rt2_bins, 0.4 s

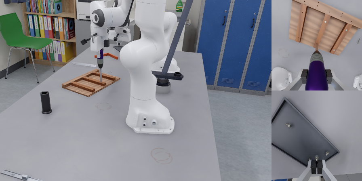R 454 -761 35, 0 0 -100, 99 -12 0, 2. L 364 33 192, -6 6 -100, 0 -100 -6, 35. Camera -71 1325 632, 15 -89 -44, -98 -19 5

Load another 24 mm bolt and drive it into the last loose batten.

0 128 170 149 155 128 131 244 142 112 126 154 150 130 254
